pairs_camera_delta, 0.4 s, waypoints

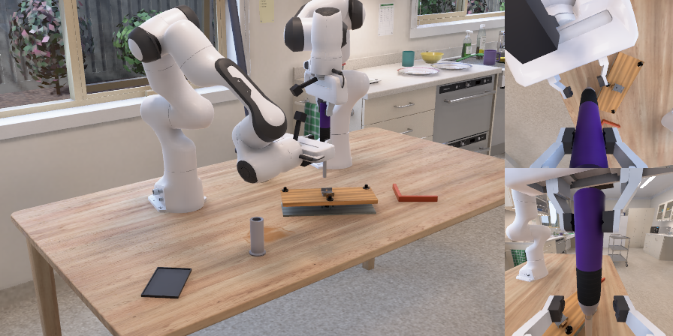R 193 -81 1741, 74 -33 58, 66 22 -72, 55. L 211 -169 1730, 2 95 32, -36 -29 89, 30. Camera 768, -2 -95 -31

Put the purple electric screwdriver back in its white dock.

R: position x=+20 y=-6 z=+16 rotation rx=+0.0 ry=+0.2 rz=+0.1 | L: position x=+0 y=-1 z=+0 grip=-30
